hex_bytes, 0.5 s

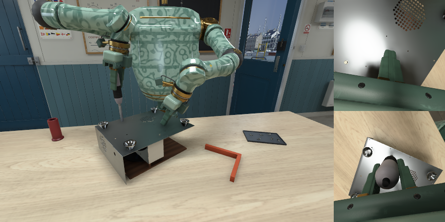R -188 112 576, -21 97 8, 25 -3 97, 31. L -13 244 535, -43 88 21, 47 2 88, 0. Base. Camera 364, 0 35 94, 100 1 0

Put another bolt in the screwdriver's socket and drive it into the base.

7E98097FB85E839693CF9800800800800800800FFF800800800
